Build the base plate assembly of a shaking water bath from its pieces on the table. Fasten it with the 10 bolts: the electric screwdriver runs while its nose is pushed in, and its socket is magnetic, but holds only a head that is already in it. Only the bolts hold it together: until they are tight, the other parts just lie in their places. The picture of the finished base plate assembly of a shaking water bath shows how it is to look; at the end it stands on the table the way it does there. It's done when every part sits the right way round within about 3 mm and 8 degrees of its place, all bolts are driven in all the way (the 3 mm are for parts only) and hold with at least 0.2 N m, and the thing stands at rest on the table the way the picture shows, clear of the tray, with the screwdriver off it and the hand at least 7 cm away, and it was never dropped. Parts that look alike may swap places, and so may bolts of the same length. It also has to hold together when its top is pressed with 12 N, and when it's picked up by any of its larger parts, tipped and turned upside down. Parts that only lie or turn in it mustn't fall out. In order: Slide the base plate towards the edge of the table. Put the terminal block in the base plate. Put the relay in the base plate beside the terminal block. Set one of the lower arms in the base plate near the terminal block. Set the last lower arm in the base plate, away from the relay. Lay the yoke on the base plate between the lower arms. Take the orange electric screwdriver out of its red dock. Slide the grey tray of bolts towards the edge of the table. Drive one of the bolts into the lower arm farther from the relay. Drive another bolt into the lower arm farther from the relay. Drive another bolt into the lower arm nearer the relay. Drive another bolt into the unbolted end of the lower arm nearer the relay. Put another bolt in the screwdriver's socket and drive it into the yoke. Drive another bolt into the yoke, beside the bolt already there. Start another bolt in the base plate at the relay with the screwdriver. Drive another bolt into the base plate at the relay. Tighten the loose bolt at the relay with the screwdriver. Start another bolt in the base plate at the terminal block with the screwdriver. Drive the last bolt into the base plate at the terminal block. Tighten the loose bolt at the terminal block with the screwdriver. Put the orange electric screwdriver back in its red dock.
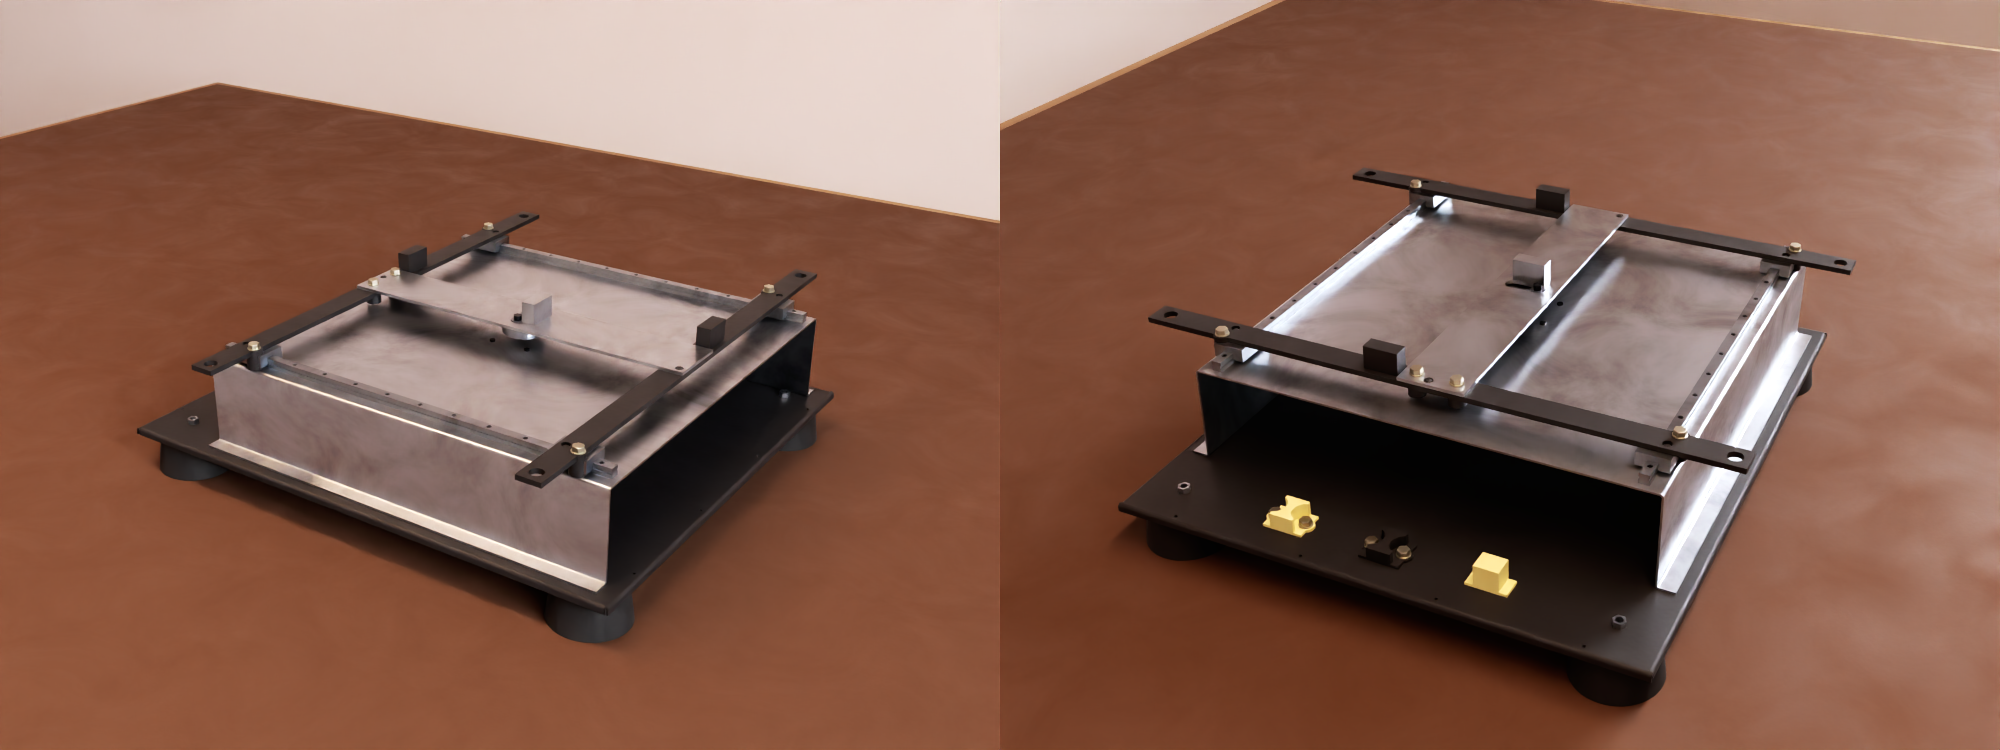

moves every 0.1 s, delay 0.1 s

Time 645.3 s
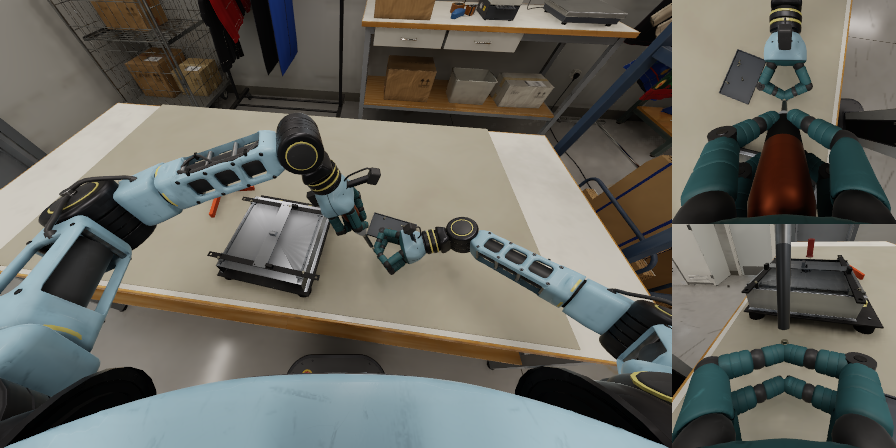C556 R525640317409542501502501600000t519496608i519504608m481506609r481494609e612591255 L511605318543590499499500400006t521510628i519488630m481497629r481507630e415571296 E500555

R497494500
R498495499
R498496499
R498497498
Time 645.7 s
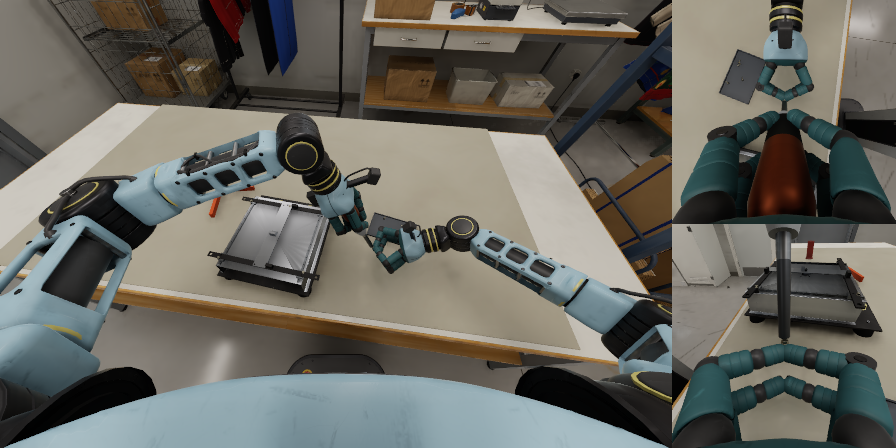C556 R524639317409542501502502600000t519496608i519504608m481506609r481494609e612590255 L511605318543590499499500400006t521510628i519488630m481497629r481507630e415571296 E500555

R498497499
hold
R499498499
R498498499
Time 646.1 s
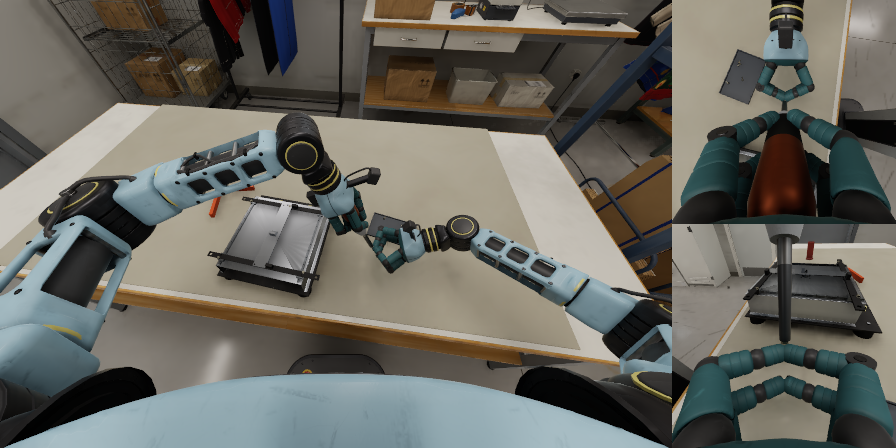C556 R524638317409542501502501600000t519496608i519504608m481506609r481494609e613590255 L511605318543590499499500400006t521510628i519488630m481497629r481507630e415571296 E500555

hold
R498498499
R499498500
hold
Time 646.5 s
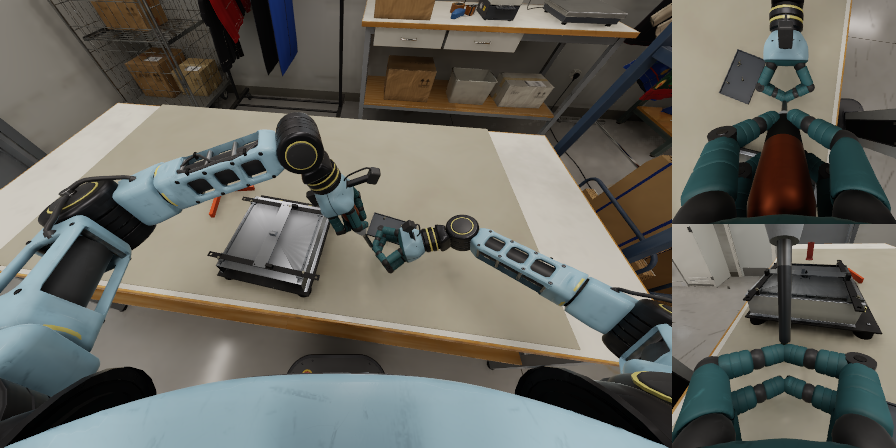C556 R523638317409541501502501600000t519496608i519504608m481506609r481494609e612590255 L510605318543590499499500400006t521510628i519488630m481497629r481507630e415570296 E500555

R499498499
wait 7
R498498499
hold
hold
hold
hold
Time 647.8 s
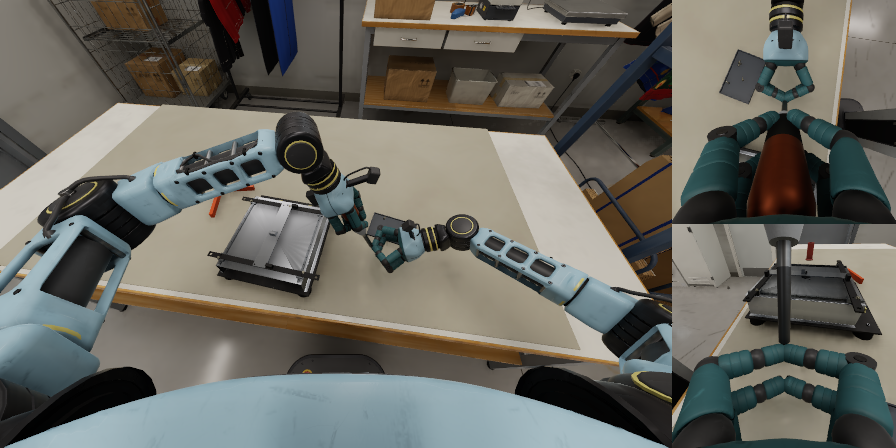C556 R523637317409541501502501600000t519496609i519504608m481506609r481494609e612590255 L510605318543590499499500400006t521510628i519488630m481497629r481507630e415570296 E500555

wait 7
R498498499
R497497499
R496496499
R496496499
R496496500
L500501498
